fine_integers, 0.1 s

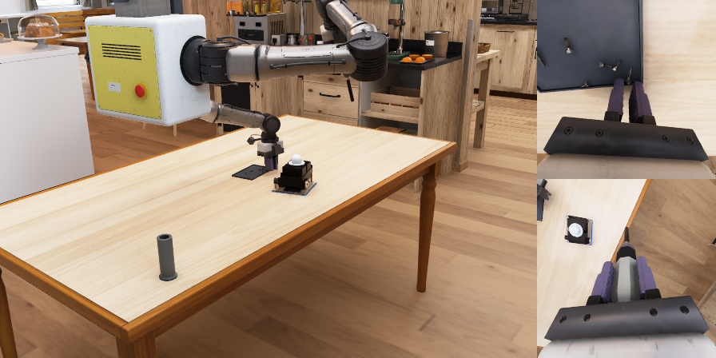R 506 -330 489, 42 0 -91, 52 -82 24, 30. L 612 37 20, -1 -5 -100, 97 -24 0, 12. Base. Camera -1072 -1215 733, 75 57 -34, 59 -80 -3
50642,-33028,48883,28098,8852,6251,3047,61240,3731,1970,24529,19134,-609,1214,0,0,0

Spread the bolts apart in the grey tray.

50634,-33058,49002,28087,8848,6277,0,61173,3673,1775,24528,19124,-659,896,3,0,2
